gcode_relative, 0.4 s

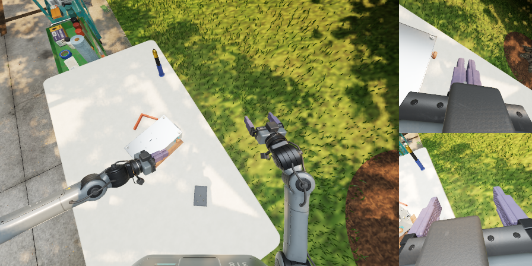R 505 -248 1183, 89 15 -43, 17 -99 0, 94. L 383 161 1072, 53 -71 -47, -67 -69 27, 6. Base. Head 0 69. Camera 216 0 1759, 36 0 -93, 0 -100 0

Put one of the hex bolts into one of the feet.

T2 G91 G1 X-15.2 Y80.9 Z-31.7 A-8.7 B-18.1 C11.9 S0.0
